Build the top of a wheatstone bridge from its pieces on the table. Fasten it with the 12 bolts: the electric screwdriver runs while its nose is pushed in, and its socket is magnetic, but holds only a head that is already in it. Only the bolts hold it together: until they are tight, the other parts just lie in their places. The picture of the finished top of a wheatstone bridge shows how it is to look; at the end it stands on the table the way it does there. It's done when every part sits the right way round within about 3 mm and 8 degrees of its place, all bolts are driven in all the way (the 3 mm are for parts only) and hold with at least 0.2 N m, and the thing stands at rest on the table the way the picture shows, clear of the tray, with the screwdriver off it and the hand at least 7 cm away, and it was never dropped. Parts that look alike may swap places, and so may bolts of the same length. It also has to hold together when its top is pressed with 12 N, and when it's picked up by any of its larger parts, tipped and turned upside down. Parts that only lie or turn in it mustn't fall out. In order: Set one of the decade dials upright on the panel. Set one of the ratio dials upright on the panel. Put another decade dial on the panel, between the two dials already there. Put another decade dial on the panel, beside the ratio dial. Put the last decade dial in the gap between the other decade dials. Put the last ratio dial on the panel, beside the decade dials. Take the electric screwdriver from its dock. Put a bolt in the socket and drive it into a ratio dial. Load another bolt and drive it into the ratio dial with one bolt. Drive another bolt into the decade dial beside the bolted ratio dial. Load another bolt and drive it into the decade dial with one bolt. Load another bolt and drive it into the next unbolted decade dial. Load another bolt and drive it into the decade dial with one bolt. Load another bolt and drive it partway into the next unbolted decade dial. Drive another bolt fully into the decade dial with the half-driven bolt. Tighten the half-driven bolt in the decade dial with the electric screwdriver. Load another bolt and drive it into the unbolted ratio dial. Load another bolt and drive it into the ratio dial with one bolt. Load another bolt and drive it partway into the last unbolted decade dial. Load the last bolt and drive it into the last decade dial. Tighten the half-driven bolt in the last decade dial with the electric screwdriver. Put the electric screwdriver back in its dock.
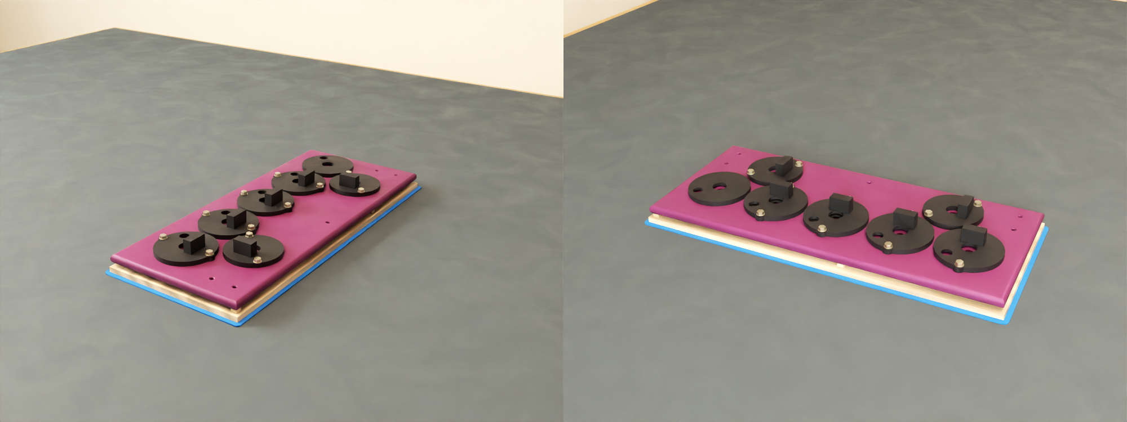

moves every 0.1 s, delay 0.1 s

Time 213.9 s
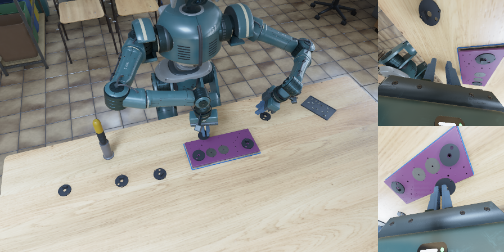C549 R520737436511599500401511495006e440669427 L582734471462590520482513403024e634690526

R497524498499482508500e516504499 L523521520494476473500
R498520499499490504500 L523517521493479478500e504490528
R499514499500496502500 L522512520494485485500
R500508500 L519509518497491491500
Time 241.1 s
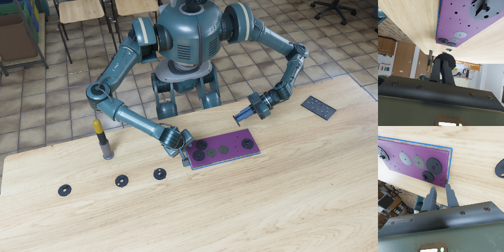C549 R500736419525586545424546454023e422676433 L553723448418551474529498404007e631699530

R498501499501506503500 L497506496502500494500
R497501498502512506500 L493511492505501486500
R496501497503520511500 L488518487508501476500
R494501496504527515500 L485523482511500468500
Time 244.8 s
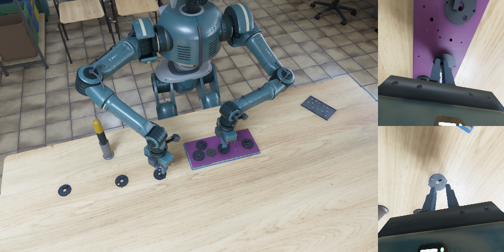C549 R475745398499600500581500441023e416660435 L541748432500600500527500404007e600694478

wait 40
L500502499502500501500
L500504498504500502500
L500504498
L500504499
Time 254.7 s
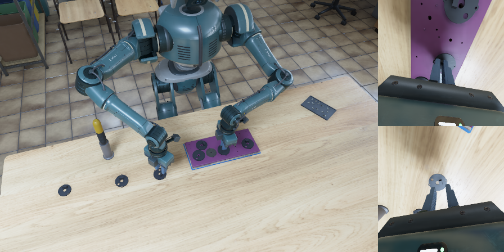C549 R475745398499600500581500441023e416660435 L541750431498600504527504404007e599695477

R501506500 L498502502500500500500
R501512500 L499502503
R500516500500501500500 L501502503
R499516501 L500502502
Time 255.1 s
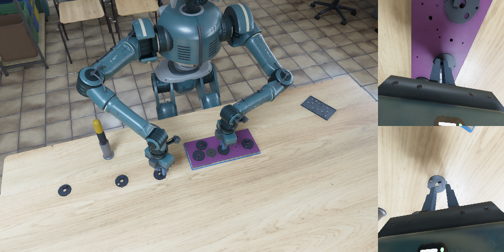C549 R475749398499600500581501441023e417661434 L541750431499600503527504404007e599695477

R499514501 L499502501500500500500
R500510500 L499503500499500500500
R501506499 L500503500498500499500
R501504499
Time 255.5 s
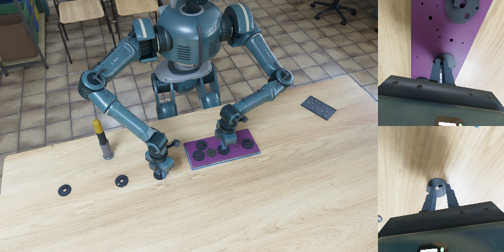C549 R475754399499600500580500440023e418664434 L541750431499600502528502404007e599695478

R500502500
hold
R500500500500500500476
hold
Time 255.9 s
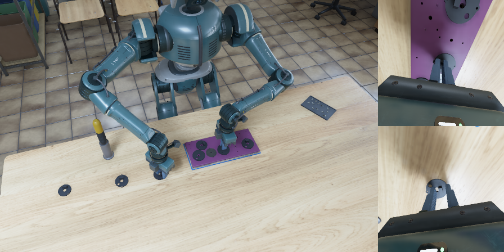C549 R475755399499600500580500440023e418664434 L541750431500600501528501404007e599695478

hold
hold
hold
hold
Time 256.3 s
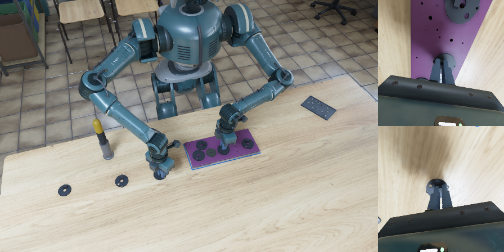C549 R475755399499600500580500440006e418664434 L541750431500600501528501404007e599695478

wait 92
L500502500500500500517
R500497500
R500493499
R500487499 L500497499
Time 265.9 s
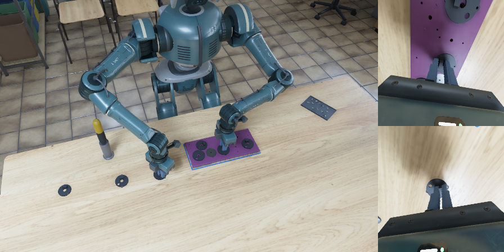C549 R475754399499600500580501440006e418664434 L541751431500600501527501404020e599695478

R501481500500498499500e496489503 L501493499
R504475504500493498500 L502487500500499501500
R509472508501487497500 L504482501500496503500
R516471513501478494500 L511477502500490506500
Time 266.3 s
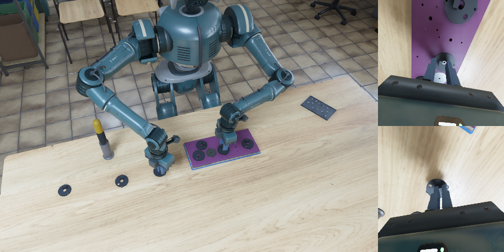C549 R476747399501600500583499444006e416660435 L541748431499600501528501404024e600695478

R521472517500470491500 L520477505501484509500
R525473520499465489500 L528477508502478513500e533495527
R527474522499462488500 L534477509504472517500
R529474522497462487500 L536477508506470519500
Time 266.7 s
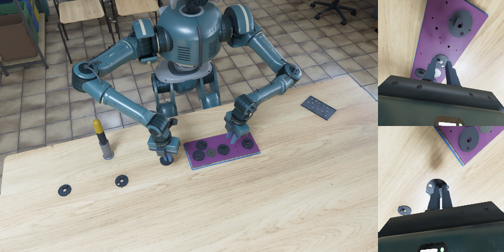C549 R484734406513599502598488484006e413657437 L549738433485599500549507413024e611693485

R529474522495462486500 L537479507508469519500
R529473521493462486500 L538478505510469520500
R528473521492463486500 L537478505512471520500
R528473523491464485500e500498500 L533480505512475518500
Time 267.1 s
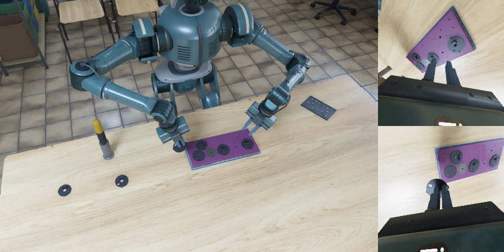C549 R497722416530595507586470541006e412657438 L565728436458591498577535446024e624692502

R529473525490464484500 L528483505512479516500
R530472525488465484500 L520487504509485511500
R531472525486465483500 L513492503506491507500
R530471523484466483500 L506496501503496503500
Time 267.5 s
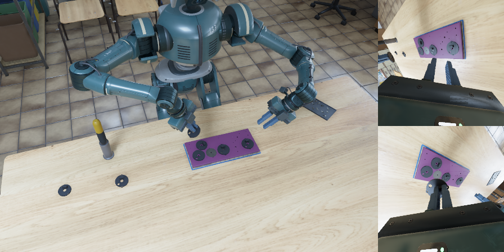C549 R510710427545588513543466583006e412657437 L578720438439579495578559480024e630691512

R528471522484468483500 L502499500501499501500
R525474521484471483500e507500497
R521479519486476485500
R516484514489483489500
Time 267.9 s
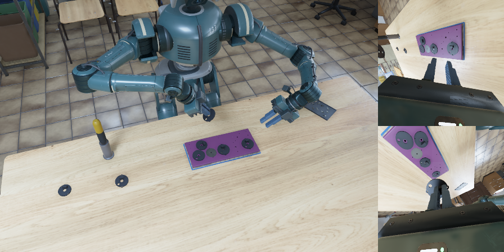C549 R522698436559579518491485598006e415657436 L579719438436577495577562485024e630691513

R510490507493489493500
R505495502497494497500
hold
R500500500
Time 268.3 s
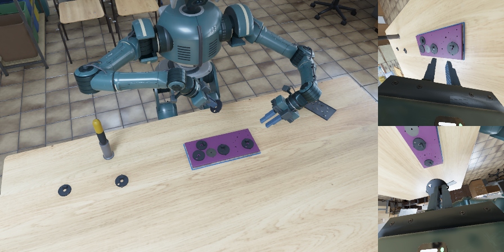C549 R527693440564574520471498596006e418658435 L579719438436577495577562485024e630691513

R499501500500501500500
hold
R500500500
hold
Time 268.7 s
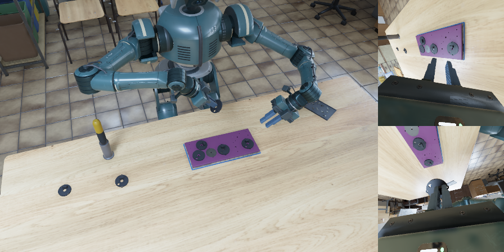C549 R527693440564574520472498596006e417658435 L579719438436577495577562485024e630691513

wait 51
R500501500 L501500501500499500500
R499505498499500502500 L504502503502497499500
R498511496498500505500 L510504506505494497485
R499522494497500509500 L520506512508490494500
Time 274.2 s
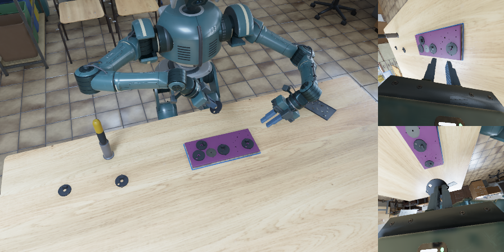C549 R527694440563575519472499596006e418658435 L581719439438578494578562489024e630691514

R500532493496500513500 L529507519511486491500
R500539491495500516500 L536511523514481489500
R499544488494500518500e530496490 L541514525514478488500e509485526
R499547488493500519500 L544514526514477487500
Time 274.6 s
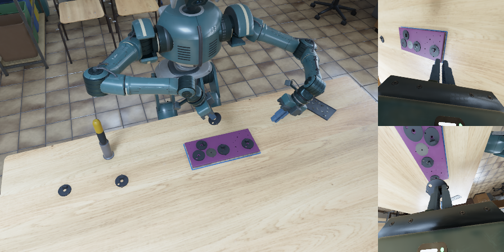C549 R526709436546588515472499596006e425657431 L594723447451587495585549519007e634687522

R500548488493500519500 L545512528513476487500
R500548488493500519500 L544512529511475487500
R500546488493500519500 L543512529510475487500
R500541490494500516500 L543513529509475486500
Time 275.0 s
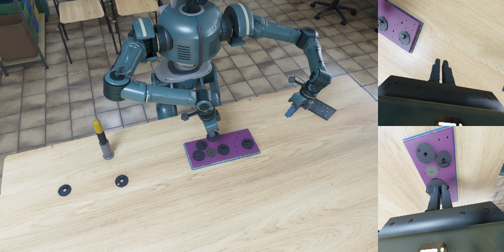C549 R526730431518598505472500596006e442658427 L614729459471596497578526557007e637681535

R500536492496500512500e531508499 L543513528507475486500
R500528494497500508500 L543514529506474486500
R500520496498500504500 L543514530505473486500
R499513498 L542514529503474486500
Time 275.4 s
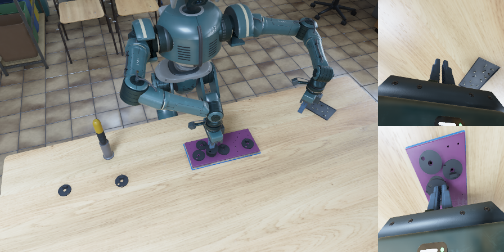C549 R526745427501600500472500596006e456662426 L633735472492600500552504585007e638676546

R500507499 L542514528501474486500
R500503500500500500500 L544513527499474485500
L545512527499474485500
L543513527498477487500
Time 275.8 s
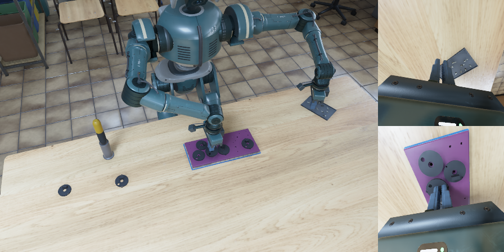C549 R526748427501600499472501596006e457664426 L652741484514599502514496599007e637670555

L541514526497480489500
L537514525498486491500
L531514522498492494500
L522511516499496497500
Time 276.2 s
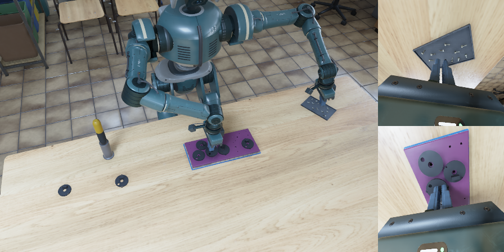C549 R526748427501600499472501596006e457664426 L670748495528596504487499599007e635667560

L513507509
L505504503
hold
L500500500
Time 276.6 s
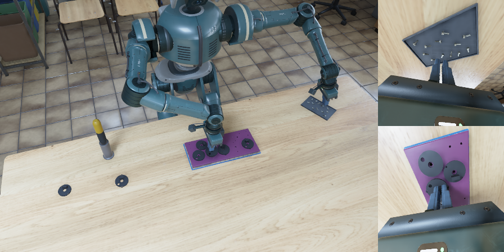C549 R526748427501600499472501596006e457664426 L675750499529596504485500599007e635666561

hold
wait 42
R500503499502500501500
R500505498504500501500
R500506499
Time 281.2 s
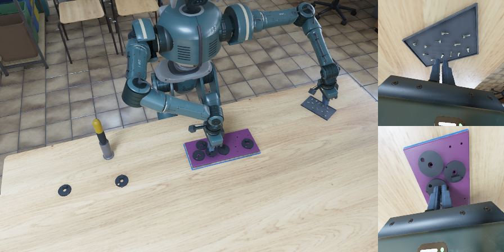C549 R526748427500600502472498596006e457665426 L675750499529596504485500599007e635666561

R500505500
R501504500
hold
R500501500
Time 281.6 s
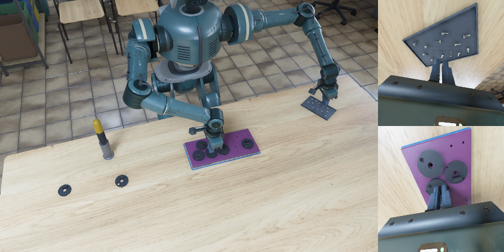C549 R526750427500600503472497596006e458666426 L675750499529596504485500599007e635666561

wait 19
R499502501
R498502502
R498501503
R500501502
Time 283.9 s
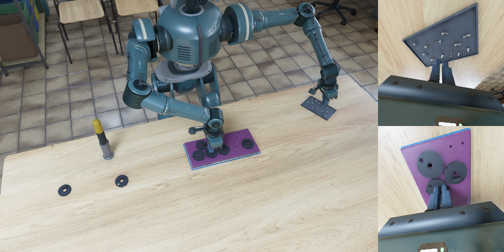C549 R526750427500600503472498596006e457666426 L675750499529596504485500599007e635666561

hold
R498501501500500500500
R498501501498500500500
R499502501498500500500
R499502501499500500500
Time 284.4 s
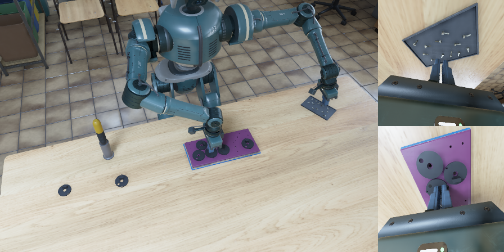C549 R526750427501600501472500596006e457666426 L675750499529596504485500599007e635666561

hold
hold
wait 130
R499501500500500500517
hold
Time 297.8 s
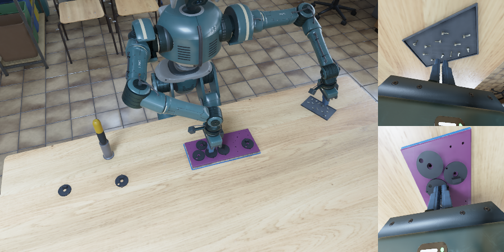C549 R526751427501600499472501596006e457666426 L675750499529596504485500599007e635666561

hold
hold
hold
R500497500
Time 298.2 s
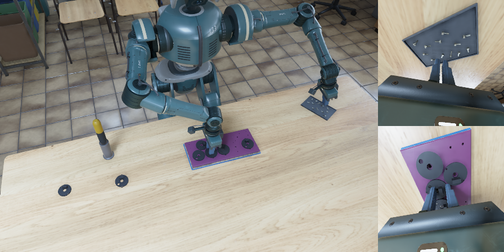C549 R526751427501600499472501596023e457666426 L675750499529596504485500599007e635666561

R500493500
R498487499
R494483497
R484484495
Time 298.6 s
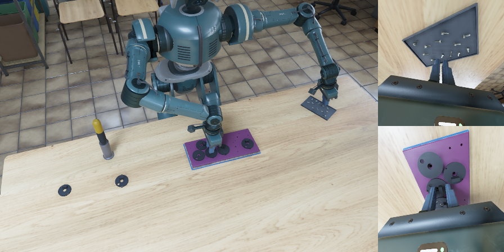C549 R525748427501600499472501596023e456664426 L675750499529596504485500599007e635666561

R474488492500501501500
R464493488500502500500
R457497484500502500500
R453499482e458495507
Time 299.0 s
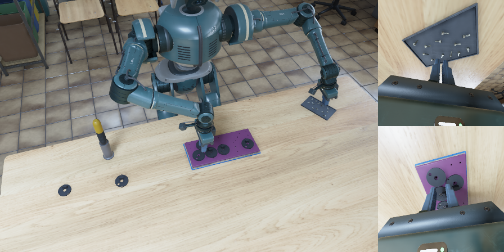C549 R515742423501600499473501596023e444661427 L675750499529596504485500599007e635666561

R453500482501502500500
R454500482
R453500482500502501500
R452499482
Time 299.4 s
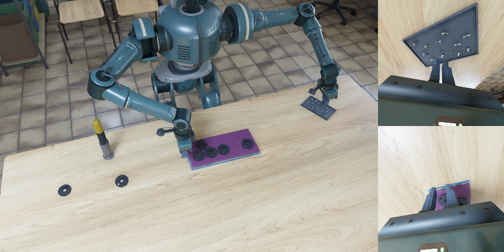C549 R494742416502600500476501597023e426660431 L675750499529596504485500599007e635666561

R452500483500502500500
R452501482500502500500e468500519
R452501480
R452500481500502500500
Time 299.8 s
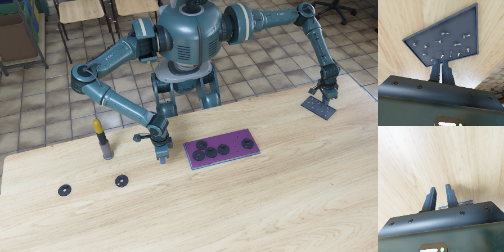C549 R473742408501600499479501598023e410660439 L675750499529596504485500599007e635667561

R452500484
R451502485500502501500e479502518
R452504485
R458506486
